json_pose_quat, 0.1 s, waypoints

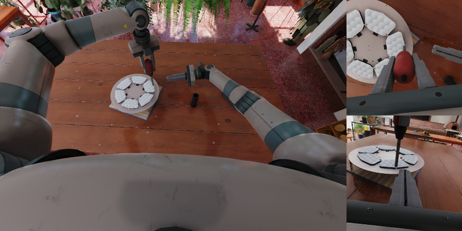R 673 59 96, -9 98 -17, 100 9 0, 2. L 638 159 200, 0 0 -100, 49 -87 0, 36. Base. Camera 118 4 712, 43 2 -90, 5 -100 0
{"right": {"position": [0.673, 0.059, 0.096], "rotation": [0.476, -0.516, -0.564, -0.435], "gripper": 0.002}, "left": {"position": [0.638, 0.159, 0.200], "rotation": [0.002, 0.967, 0.254, -0.001], "gripper": 0.036}, "base": [0.000, 0.000, 0.000]}

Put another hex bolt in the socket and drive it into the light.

{"right": {"position": [0.674, 0.060, 0.095], "gripper": 0.000}, "left": {"position": [0.637, 0.160, 0.195], "rotation": [0.000, 0.967, 0.254, 0.001], "gripper": 0.000}, "base": [0.000, -0.001, 0.000]}
